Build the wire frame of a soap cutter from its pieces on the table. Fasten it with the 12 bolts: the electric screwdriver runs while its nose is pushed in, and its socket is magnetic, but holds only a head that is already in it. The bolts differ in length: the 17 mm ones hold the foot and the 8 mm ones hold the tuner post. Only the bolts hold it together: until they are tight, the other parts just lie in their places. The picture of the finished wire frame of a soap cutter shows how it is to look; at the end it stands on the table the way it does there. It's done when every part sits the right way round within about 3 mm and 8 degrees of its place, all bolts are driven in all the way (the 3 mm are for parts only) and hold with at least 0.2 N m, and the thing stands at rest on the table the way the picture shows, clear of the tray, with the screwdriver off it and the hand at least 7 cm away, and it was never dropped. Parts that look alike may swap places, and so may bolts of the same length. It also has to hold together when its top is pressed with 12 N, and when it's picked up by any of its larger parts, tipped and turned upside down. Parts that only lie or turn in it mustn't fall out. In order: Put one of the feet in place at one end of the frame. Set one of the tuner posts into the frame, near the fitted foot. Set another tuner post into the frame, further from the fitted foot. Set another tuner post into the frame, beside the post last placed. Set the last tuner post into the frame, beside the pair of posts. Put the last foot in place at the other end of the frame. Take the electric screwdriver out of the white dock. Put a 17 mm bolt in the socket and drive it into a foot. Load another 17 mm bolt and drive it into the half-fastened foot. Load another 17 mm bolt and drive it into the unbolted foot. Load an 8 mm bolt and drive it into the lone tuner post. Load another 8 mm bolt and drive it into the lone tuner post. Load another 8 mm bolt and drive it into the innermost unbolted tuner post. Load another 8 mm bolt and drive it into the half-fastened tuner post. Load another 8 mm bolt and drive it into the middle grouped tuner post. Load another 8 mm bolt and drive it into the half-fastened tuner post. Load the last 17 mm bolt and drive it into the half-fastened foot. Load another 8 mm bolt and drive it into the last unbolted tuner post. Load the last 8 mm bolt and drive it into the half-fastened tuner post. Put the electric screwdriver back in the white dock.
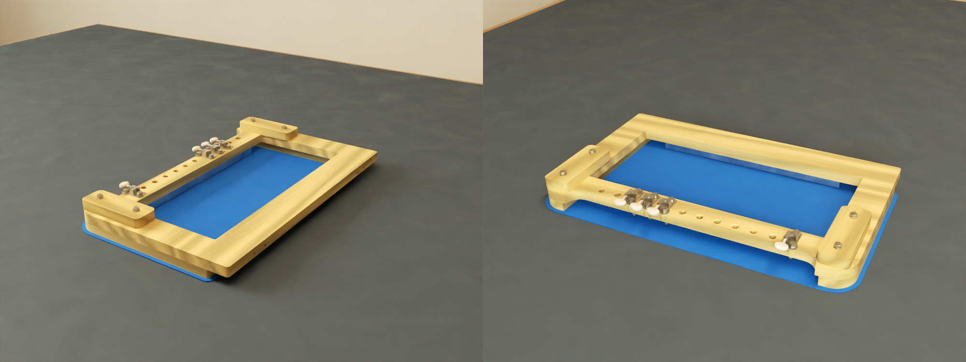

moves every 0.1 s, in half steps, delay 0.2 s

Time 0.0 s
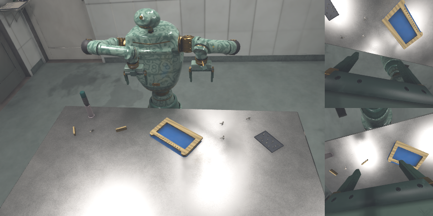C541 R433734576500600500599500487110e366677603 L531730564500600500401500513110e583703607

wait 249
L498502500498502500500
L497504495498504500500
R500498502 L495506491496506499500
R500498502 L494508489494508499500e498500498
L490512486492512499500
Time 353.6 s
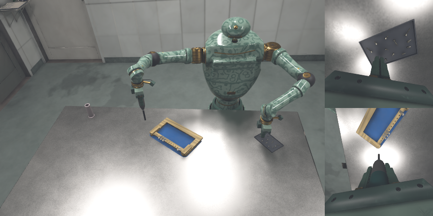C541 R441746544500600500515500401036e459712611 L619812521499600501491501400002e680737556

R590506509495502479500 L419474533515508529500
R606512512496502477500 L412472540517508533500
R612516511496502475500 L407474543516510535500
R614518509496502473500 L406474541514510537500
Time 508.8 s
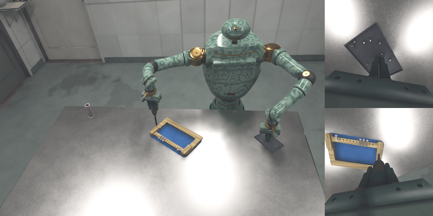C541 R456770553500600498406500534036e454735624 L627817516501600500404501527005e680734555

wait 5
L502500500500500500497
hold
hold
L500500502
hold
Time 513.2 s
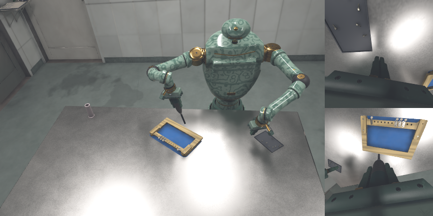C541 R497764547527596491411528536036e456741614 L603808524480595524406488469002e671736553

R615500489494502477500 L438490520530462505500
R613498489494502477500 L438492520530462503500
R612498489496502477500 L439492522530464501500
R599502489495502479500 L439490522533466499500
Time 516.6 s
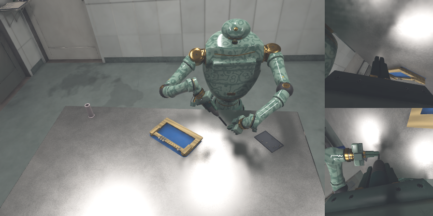C541 R547769540555582484426557535036e476766593 L570803534453572551446522419002e651749552

R502500500
hold
R502498502
R502498502
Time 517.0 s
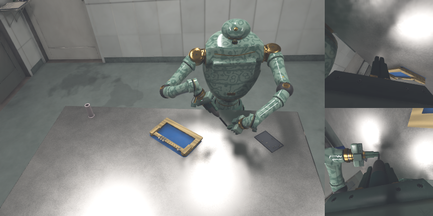C541 R548770540555582484426557535036e476766593 L570803534453572551446522419002e651749552

R502500500
hold
L500498502
hold
hold
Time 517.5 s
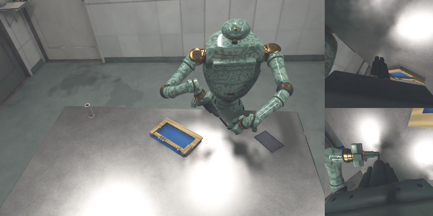C541 R548771540555582484426557535036e476766593 L570803534453572551446522419002e651749552

hold
hold
hold
hold
Re472462509
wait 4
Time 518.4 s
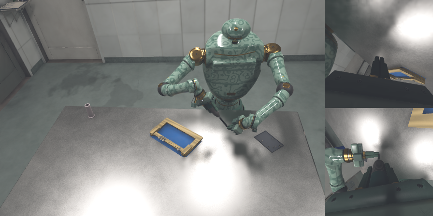C541 R548770540555582484426557535036e473761593 L570803534453572551446522419002e651749552

hold
hold
R502498502
R502498502498498500500
R502498502491488503500
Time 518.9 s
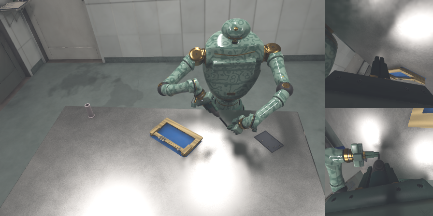C541 R548771540555582484426557535036e473761594 L570803535453572551446522419002e651749552

R503498505483476505500
R504498503479468505500
R502498502479468505500
R502498500479468506500
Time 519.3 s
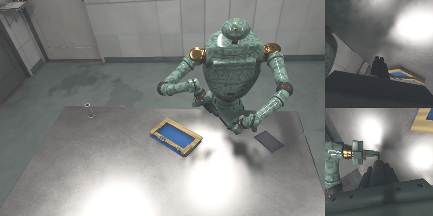C541 R549770540555582483420558517036e472760594 L570803534453572551446522419002e651749552

R502498500479468506500
R502498502479468506500
R502498502479470505500
R502498502479470505500
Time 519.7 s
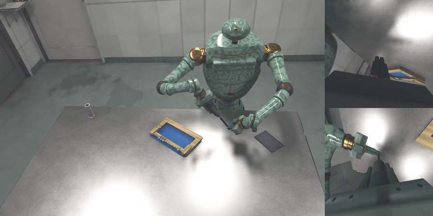C541 R549770540556582484417555491036e471759594 L570803534453572551446522419002e651749552

R502500502479468505500
R500500502477468506500
R500498500479468506500
R502498500479470506500
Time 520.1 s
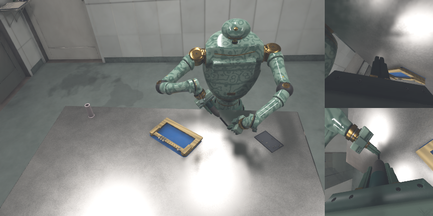C541 R549771541556581484420548463036e470757594 L570803534453572551446522419002e651749552

R504498501479470505500
R504498501479470505500
R502498502479468505500
R502498502479468505500
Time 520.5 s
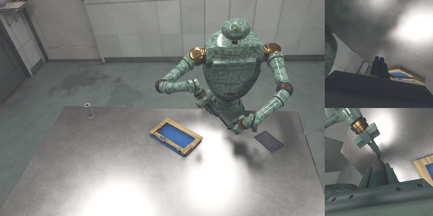C541 R549770541556581484430536439036e469756595 L570803534453572551446522419002e651749552

R501498504479470506500
R502500502479470506500
R500500500479468505500
R500498500479468505500
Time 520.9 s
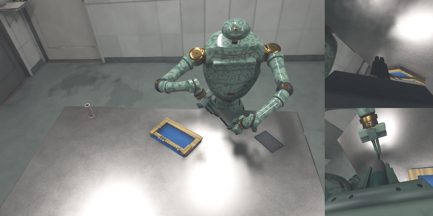C541 R549770541556581484445522419036e469754595 L570803534453572551446522419002e651749552

R502498500479468506500
R504498503479470506500
R504498503479472505500
R502498502487482502500
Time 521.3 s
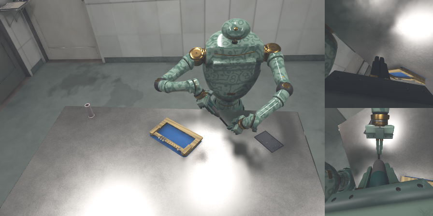C541 R549771541556581485466506406036e468753595 L570803534453572551446522419002e651749552

R502498500
hold
hold
hold
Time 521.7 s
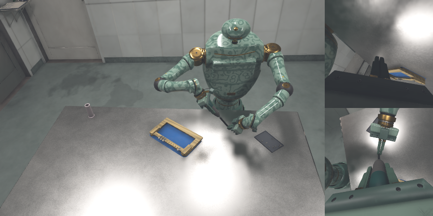C541 R549771541556581484476498403036e468752595 L570803534453572551446522419002e651749552

hold
Re491480503
hold
hold
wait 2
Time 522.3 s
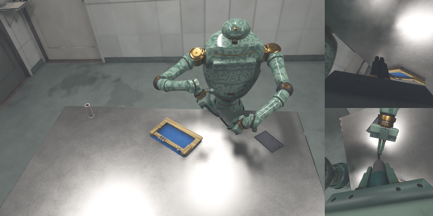C541 R549770541557581484476498403036e467750595 L570803534453572551446522419002e651749552

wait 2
R500500502502504498500
R500502502511516496500
R498502502517526495500
R498500500521530495500
R500498500521532495500
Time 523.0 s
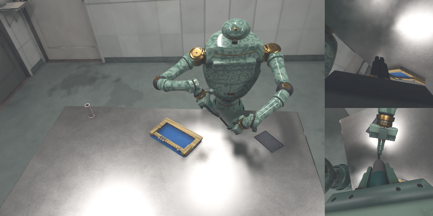C541 R549771541557581484471502404036e467750596 L570803534453572551446522419002e651749552

R502498500521532494500
R502498500521532494500
R502498502521532494500
R502500502521532494500
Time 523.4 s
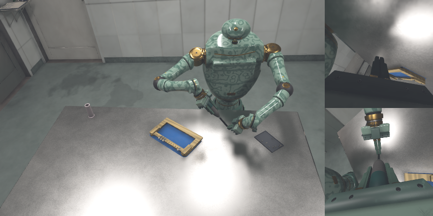C541 R549771541557581484450518415036e467751596 L570803534453572551446522419002e651749552

R502500502521532494500
R500498502521530494500
R500498502521530494500
R500500500521532494500
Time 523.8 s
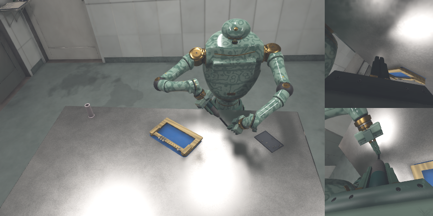C541 R549771541556581484433533434036e467752596 L570803534453572551446522419002e651749552

R502500500521532495500
R502496500521530495500
R502496500519530495500
R502498502519532493500
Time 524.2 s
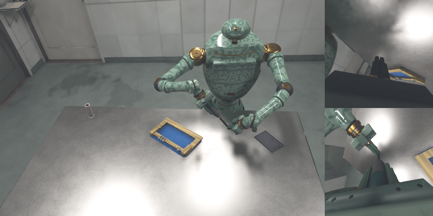C541 R549771541556581484421547460036e468753595 L570803535453572551446522419002e651749552

R501500504521532494500
R499500504521532494500
R500500502521530494500
R498500500521530494500
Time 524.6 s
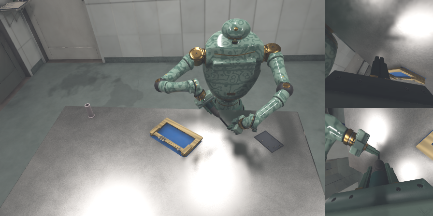C541 R549771541556581483417554484036e468754595 L570803534453572551446522419002e651749552

R500500500521530495500
R502500500521532495500
R502498502521532495500
R502498502517528495500
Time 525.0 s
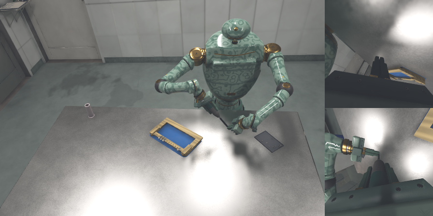C541 R549772540556581484420558513036e469756595 L570803534453572551446522419002e651749552

R502500500511516498500
hold
hold
hold
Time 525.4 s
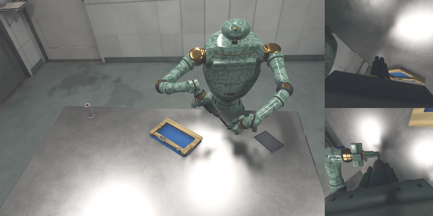C541 R549772540556581483426558535036e470757595 L570803534453572551446522419002e651749552

hold
hold
Re492484501
hold
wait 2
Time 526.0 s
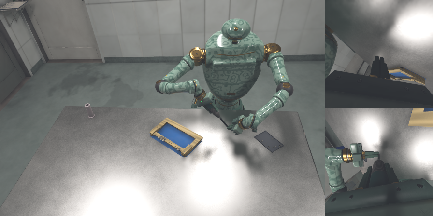C541 R549772540556581484426557535036e469755595 L570803534453572551446522419002e651749552

hold
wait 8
L500498502500500500515
L500498502500500500513
hold
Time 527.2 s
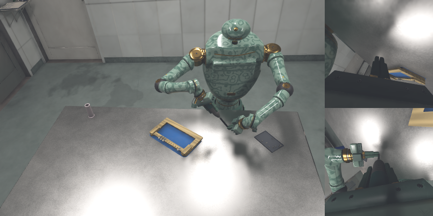C541 R549772540556582484426557535036e469755595 L570803534453572551446522419003e651749552

R500496502
hold
R497494504 L502498500
R495490503 L504494499
R493486503 L507492495
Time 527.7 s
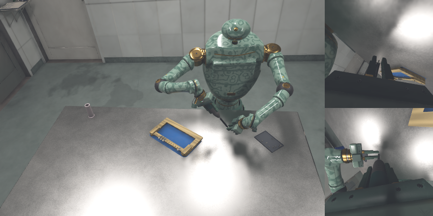C541 R549772540555582484426557535036e469755595 L570803535453572551446522419015e651749552

R489484502 L515494492498500498496
R480482499500500502500 L532496489493500495500
R467482490501500506500 L551500486487502492500
R453484480504500513500 L570504482482504487500
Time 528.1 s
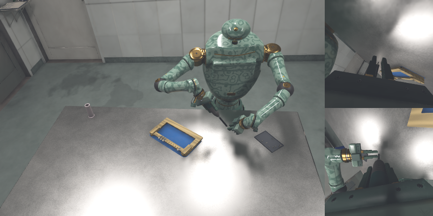C541 R547770541555582484426557535036e468754595 L572802533454573551446522419011e652748551

R436488469505500519500 L587508478477504482500
R420494456506500525500 L599512476473504477500
R409494448507500530500 L608516476470506477500
R406494443507500532500 L612516474470506475500
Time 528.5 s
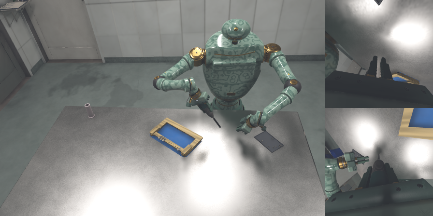C541 R537768536548587486421549536036e467748595 L586803529462583541446517417011e663743551

R405496441507500532500 L614514475472506475500
R403496441507502532500 L612512474472506475500
R407498441507502532500 L606510473472506475500
R414500445507500530500 L597508476474506475500
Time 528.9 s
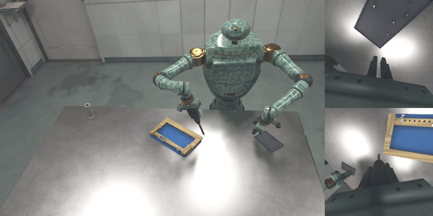C541 R517768524527596492412528538035e469737589 L610806524479595523445508417011e678736554

R425502453506500525500 L583508480479504478500
R441504464503500521500 L564506484484504485500
R462510473501500516500 L542502491490502490500
R482514487 L521498495
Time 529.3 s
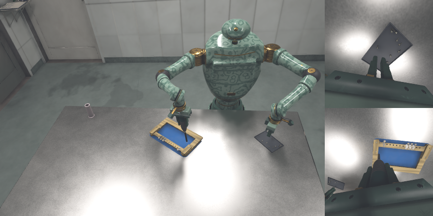C541 R499768512507600497408507539036e475729582 L631809519496600505443502418011e687731558

R495516495 L506500499499500496500
R498512500 L502500502
R500508502
hold
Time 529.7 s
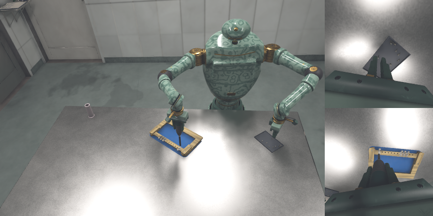C541 R493772508500600498408500539036e477729579 L636809517501600500442501418011e690730560

hold
hold
hold
hold
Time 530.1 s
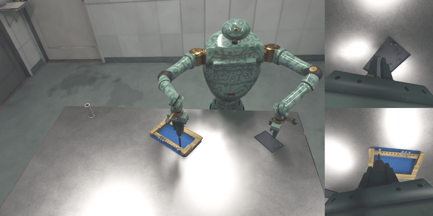C541 R493773508500600498408500539036e477730580 L636809517502600500442501418011e690730560

hold
hold
hold
hold
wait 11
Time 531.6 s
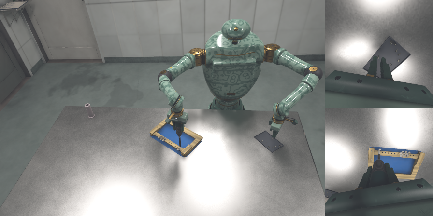C541 R493773508500600498408500539036e477729580 L636809517502600500442501418011e690730560

hold
R502498502
R501502504
R499506504
R500504502
R502502502
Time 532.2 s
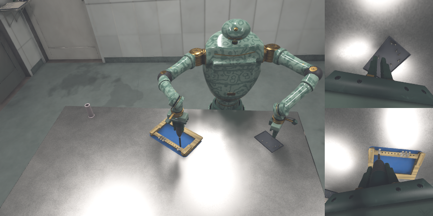C541 R493774508499600498408500539036e477730580 L636809517501600500442501418011e690730560

hold
R500498500
R500498500
R502498502
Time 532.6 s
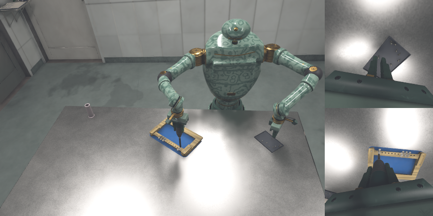C541 R493775508500600498408500539036e477731580 L636809517501600500442501418011e690730560

hold
R499498504
hold
R498498502
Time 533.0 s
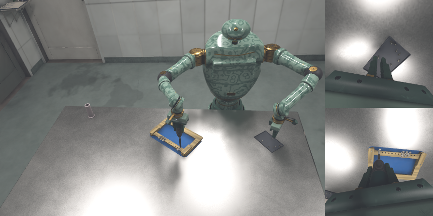C541 R493776508500600498408500539036e477731580 L636809517502600500442501418011e690730560

R500498500
R502498498
R504498499
R504498503
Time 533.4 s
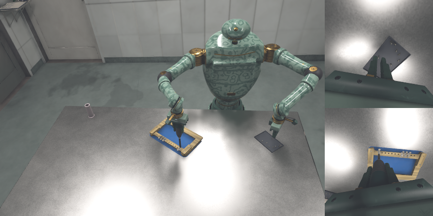C541 R493776508500600498408500539036e477731580 L636809517502600500442501418011e690730560

R501498504
R499498506500500500500
R497498504
R498498500
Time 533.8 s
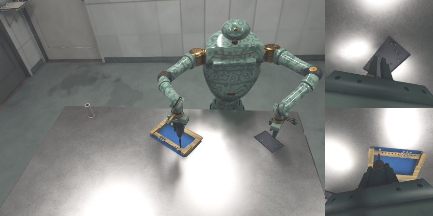C541 R494776508499600498408500539036e477731580 L636809517501600500442501418011e690730560

hold
hold
hold
hold
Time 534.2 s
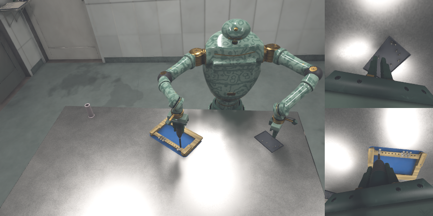C541 R493776508500600498408501539036e477731580 L636809517501600500442501418011e690730560

R500498500
hold
hold
R500498502
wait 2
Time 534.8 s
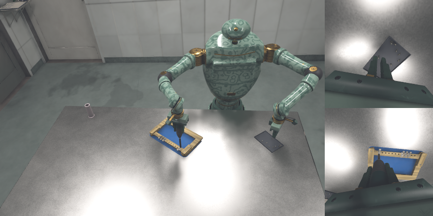C541 R493776508500600498408500539036e477731580 L636809517501600500442501418011e690730560

hold
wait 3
Re500468502
hold
hold
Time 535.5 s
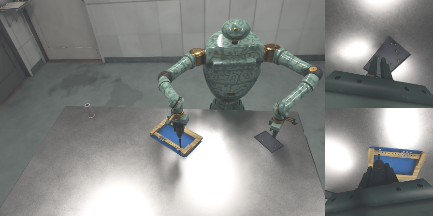C541 R493776508500600498408500539036e477731580 L636809517501600500442501418011e690730560

R500500502
R500504502
R500508502
R500510500 L500498500
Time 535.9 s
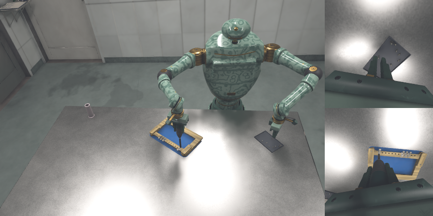C541 R493776508500600498408500539036e477727580 L636809517501600500442501418011e689730560

R500508500
R500508500
R500510502
hold
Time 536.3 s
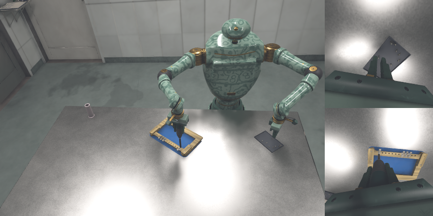C541 R494777508499600498408500539036e477728580 L637809517501600500442501418011e689730560

hold
R500510500
R500512500
hold
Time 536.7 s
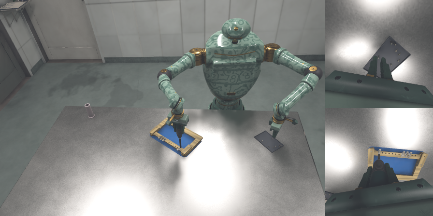C541 R494777508499600498408500539036e477728580 L637809517501600500442501418011e689730560

hold
hold
hold
hold
